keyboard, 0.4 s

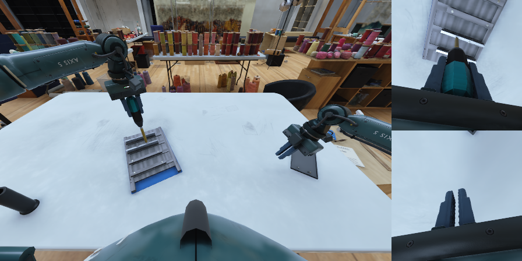R 342 424 325, -36 93 1, 26 11 -96, 7. L -230 279 418, -1 100 1, -84 0 -54, 34. Base. Head 0 42. Camera 496, 0 67 74, 100 0 0

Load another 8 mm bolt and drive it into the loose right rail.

R> d62 f7 s10 k7 e34 l14 L> x33
